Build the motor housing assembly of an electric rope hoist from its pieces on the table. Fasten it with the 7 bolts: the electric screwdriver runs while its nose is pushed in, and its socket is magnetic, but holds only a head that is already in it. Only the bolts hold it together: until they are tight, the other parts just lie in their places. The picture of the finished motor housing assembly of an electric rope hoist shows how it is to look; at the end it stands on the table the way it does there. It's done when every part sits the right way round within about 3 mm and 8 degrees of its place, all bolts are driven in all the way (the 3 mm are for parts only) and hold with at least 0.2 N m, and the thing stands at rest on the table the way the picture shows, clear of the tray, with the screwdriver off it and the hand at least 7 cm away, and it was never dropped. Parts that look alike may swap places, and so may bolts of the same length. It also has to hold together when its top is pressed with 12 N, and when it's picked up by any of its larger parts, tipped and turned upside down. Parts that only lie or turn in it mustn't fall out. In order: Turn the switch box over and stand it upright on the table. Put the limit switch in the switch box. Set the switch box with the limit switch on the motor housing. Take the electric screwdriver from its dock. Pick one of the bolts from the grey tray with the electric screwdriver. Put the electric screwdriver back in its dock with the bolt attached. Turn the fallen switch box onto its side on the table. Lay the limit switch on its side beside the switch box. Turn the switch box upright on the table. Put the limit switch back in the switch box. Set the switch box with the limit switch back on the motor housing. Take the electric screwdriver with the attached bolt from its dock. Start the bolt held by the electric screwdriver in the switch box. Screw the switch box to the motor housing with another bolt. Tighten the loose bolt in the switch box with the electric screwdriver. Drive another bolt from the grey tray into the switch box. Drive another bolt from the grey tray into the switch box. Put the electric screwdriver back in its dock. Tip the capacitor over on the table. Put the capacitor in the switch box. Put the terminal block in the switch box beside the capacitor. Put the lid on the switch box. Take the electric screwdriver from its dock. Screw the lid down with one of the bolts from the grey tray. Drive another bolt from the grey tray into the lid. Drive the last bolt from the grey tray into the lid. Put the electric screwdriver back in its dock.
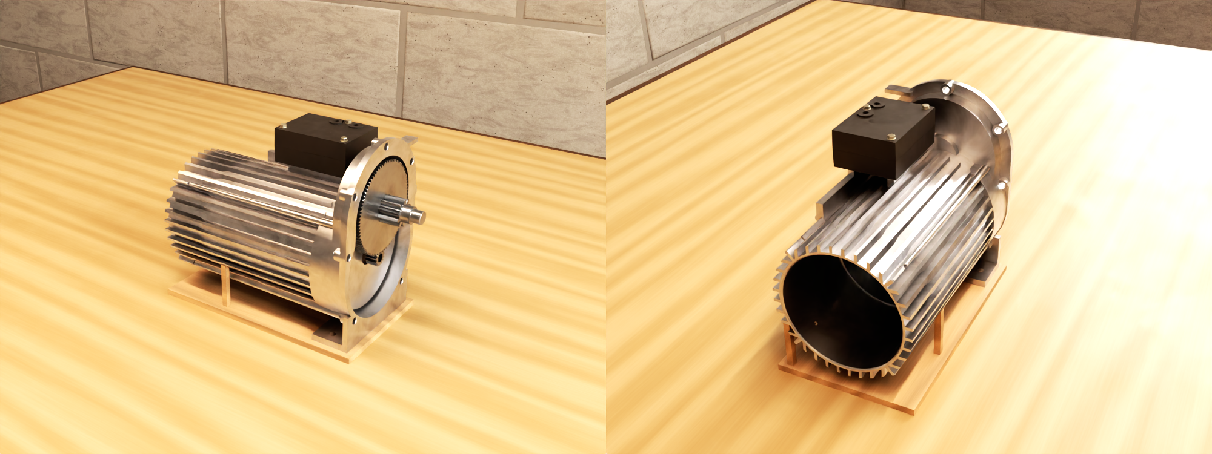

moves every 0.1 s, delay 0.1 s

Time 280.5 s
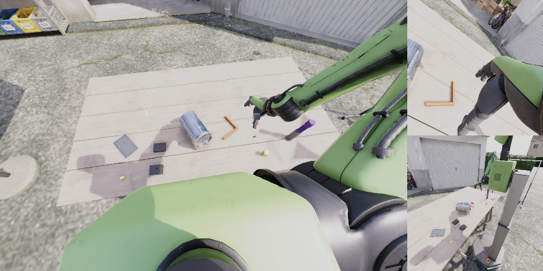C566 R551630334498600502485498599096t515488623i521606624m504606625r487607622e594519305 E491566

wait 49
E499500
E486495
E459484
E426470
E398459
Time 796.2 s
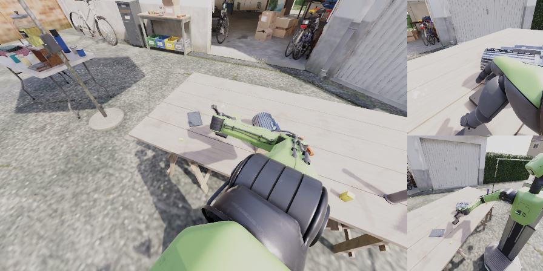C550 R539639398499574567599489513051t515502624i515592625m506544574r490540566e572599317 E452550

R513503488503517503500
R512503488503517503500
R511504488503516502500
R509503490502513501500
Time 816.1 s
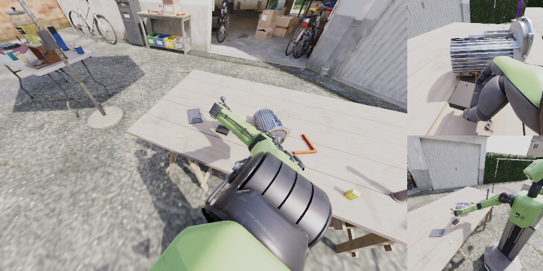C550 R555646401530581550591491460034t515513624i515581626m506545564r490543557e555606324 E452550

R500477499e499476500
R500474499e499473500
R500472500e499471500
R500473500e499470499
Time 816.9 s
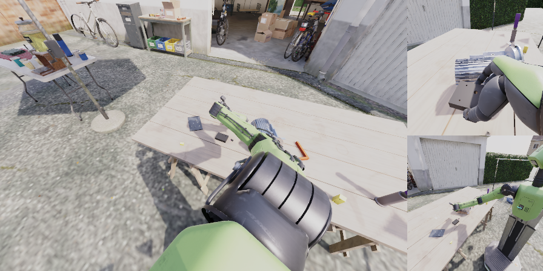C550 R555645401529581551591491460034t515513624i515581626m506545564r490543557e555606324 E452550

hold
hold
hold
hold
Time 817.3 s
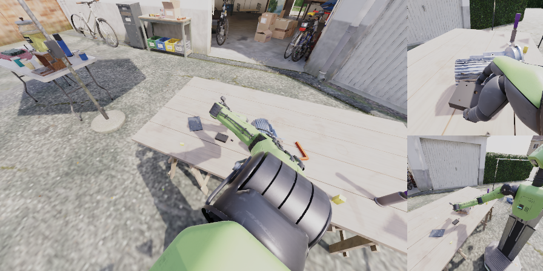C550 R555646401530581550591491460034t515513624i515581626m506545564r490543557e556606324 E452550

hold
R499500500
R497502500498497500500
R495505501495492500500t500508499
R492506502493488500500
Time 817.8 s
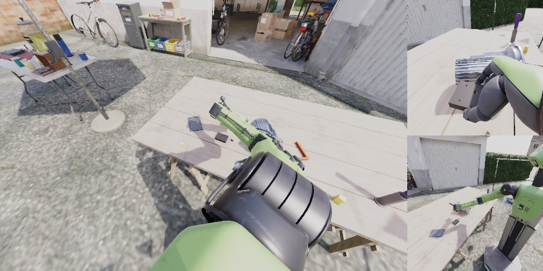C550 R554646401529582550592491462034t515513624i515581626m506545564r490543557e555606324 E452550

R489506503492486500500
R488506504492485500500
R489507504492484500500
R488506504492484499500
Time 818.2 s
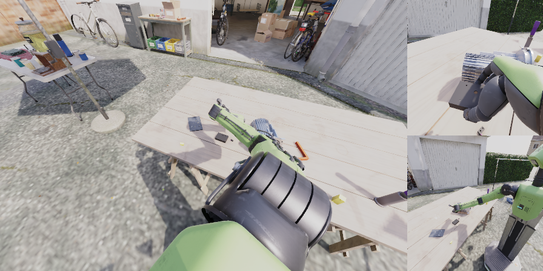C550 R549649402520587545598487483034t515513624i515581626m506545564r490543557e556607323 E452550

R487505503493484499500i501491499
R487505502493484499500
R487506502493484499500
R487505502493484498500i501492499
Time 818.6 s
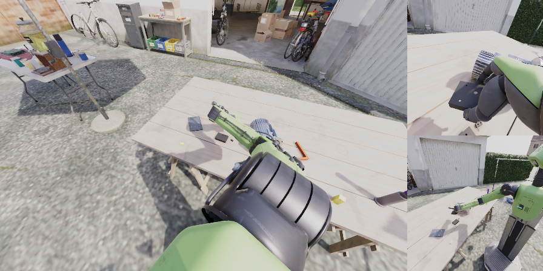C550 R544652404512592538598484509035t515513624i515580625m506545564r490543557e556608322 E452550

R487504502493484498500
R488504501494484498500
R488505500494484497500
R488505500494484497500
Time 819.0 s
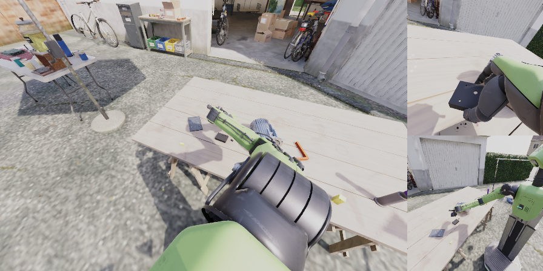C550 R538654404507595531592482534035t515513624i515580625m506545564r490543557e556609320 E452550

R488504501494484497500
R488503500494484496500
R488503500495484496500
R488503499495484496500
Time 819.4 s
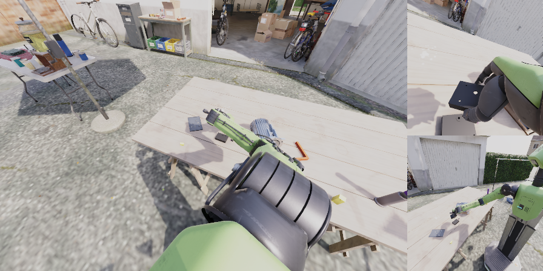C550 R532657404506597524580481557035t515513624i515580625m506545564r490543557e556609319 E452550

R488503499495484496500
R488502500496484496500
R488502500496484496500
R488503499496484495500
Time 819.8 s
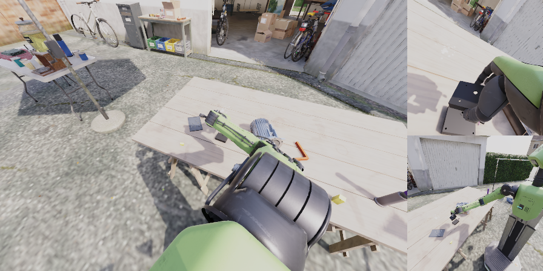C550 R527658403508598519562480576035t515513624i515580625m506545564r490543557e557610318 E452550

R488503499496484495500
R488503498497484495500
R488503498497483495500
R488504498498483495500
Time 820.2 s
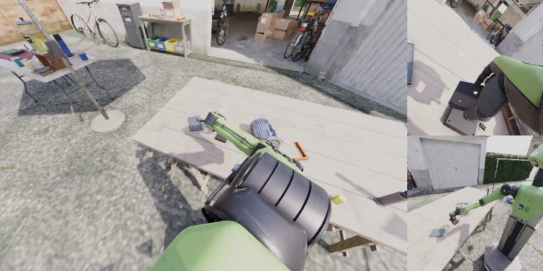C550 R522659402512598516540480589035t515513624i515580625m506545564r490543557e557611317 E452550

R488505497498484495500
R489505496498484494500
R488506496498484494500
R487506495498484495500
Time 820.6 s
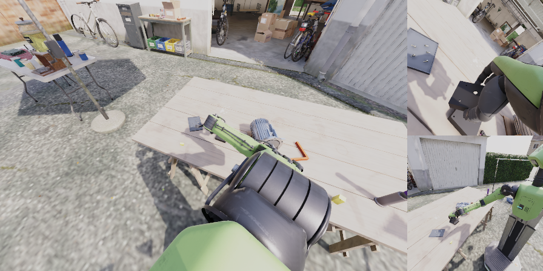C550 R517661401517597517514481597035t515513624i515580625m506545564r490543557e557613316 E452550

R487506495499483495500
R487506495499483494500
R487506494499484494500
R487506494500484495500
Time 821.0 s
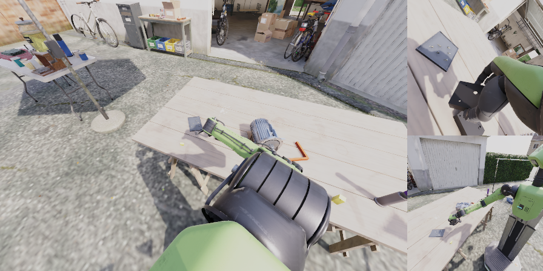C550 R512664399522595520488482598035t515513624i515580625m506545564r490543557e556615313 E452550

R487506495501483495500
R487506494501483494500
R487506494501484494500
R487505494502484494500t501509500
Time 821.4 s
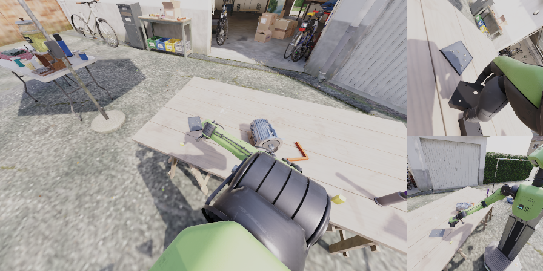C550 R506667396525593528462483591035t515513624i515580625m506545564r490543557e556617311 E452550

R487505494503484494500
R487504493503484494500
R487503493504484494500t501509499
R487503493504484494500
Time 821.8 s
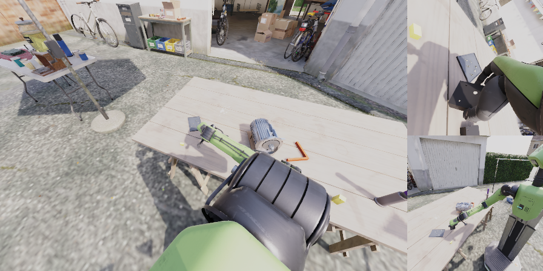C550 R501669394526589538440484578035t515513625i515580625m506545564r490543557e556619308 E452550

R487503493504485494500
R487502493505485494500t500508499
R487501493506485494500
R487500493506485494500
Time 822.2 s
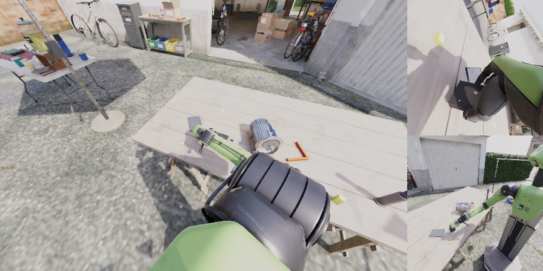C550 R495670391524583550422486561034t515513624i515580625m506545564r490543557e555621305 E452550

R487500492507485495500
R487500492507485495500
R487499492508486494500
R487498492508486494500
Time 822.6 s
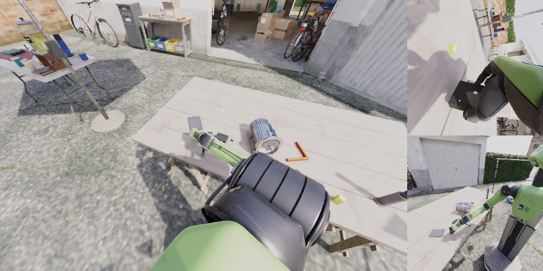C550 R490670389518575564409488540035t515513624i515580625m506545564r490543557e555623301 E452550

R487498491509486494500
R487497491510486494500
R488496492510487495500
R490497493508490496500
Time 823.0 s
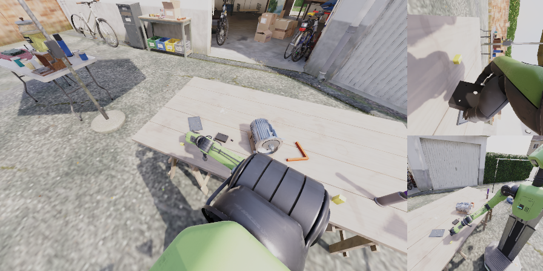C550 R484668386510563577402493519035t515513624i515580625m506545564r490543557e555625298 E452550

R493497494506493497500
R496498497503496498500
hold
hold
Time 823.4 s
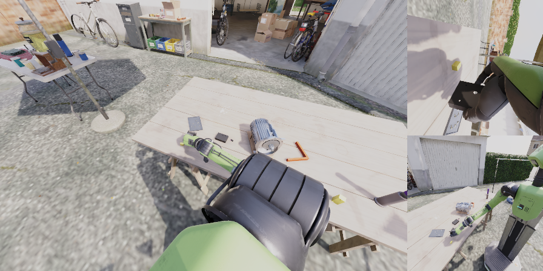C550 R480667384504555584400497507035t515513624i515580625m506545564r490543557e555626296 E452550

hold
hold
R500499499
R500498500e500496499
